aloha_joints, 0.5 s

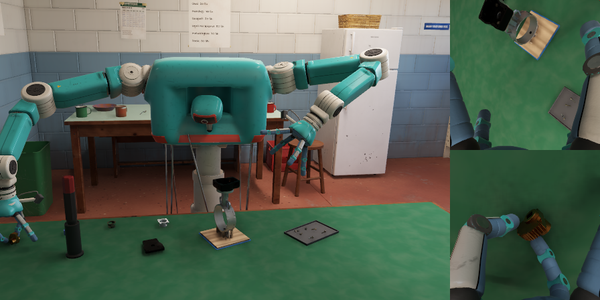R joints 39 77 -68 69 95 -58 26, 402 -598 18, 0 1 -100, 88 -47 -1, 21, tips 0 -17 123, 96 0 108, 0 18 123, -97 0 108. L joints 78 89 -91 130 -62 28 -137, 368 207 243, 16 -68 -71, -99 -16 -6, 126, tips 0 73 123, 96 0 108, 0 -73 123, -94 0 110. Torso joints 476. Base. Camera 1522 -62 587, -96 8 -27, 8 100 1
[1.358, 1.558, -1.591, 2.277, -1.081, 0.493, -2.397, 1.00, 0.000, 0.073, 0.123, 0.096, 0.000, 0.108, 0.000, -0.073, 0.123, -0.094, 0.000, 0.110, 0.679, 1.338, -1.187, 1.205, 1.654, -1.012, 0.462, 0.17, 0.000, -0.017, 0.123, 0.096, 0.000, 0.108, 0.000, 0.018, 0.123, -0.097, 0.000, 0.108, 0.476, 0.000, 0.000, 0.000]

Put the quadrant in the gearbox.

[1.358, 1.558, -1.591, 2.277, -1.081, 0.492, -2.397, 1.00, 0.000, 0.073, 0.123, 0.096, 0.000, 0.109, 0.000, -0.073, 0.123, -0.097, 0.000, 0.108, 0.676, 1.346, -1.186, 1.218, 1.654, -1.010, 0.467, 0.08, 0.000, -0.011, 0.123, 0.097, 0.000, 0.108, 0.000, 0.013, 0.123, -0.096, 0.000, 0.108, 0.476, 0.000, 0.000, 0.000]
